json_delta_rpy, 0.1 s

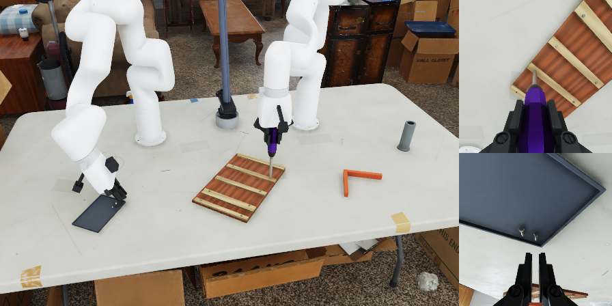R 456 -434 52, 2 42 -91, -100 6 0, 8. L 431 72 188, 3 0 -100, 0 -100 0, 27. Camera 1471 -266 861, -81 15 -56, 18 98 0

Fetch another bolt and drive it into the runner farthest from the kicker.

{"right": {"position": {"x": 0.1, "y": -1.4, "z": -2.9}, "grip": 0.10}, "left": {"grip": 0.02}}
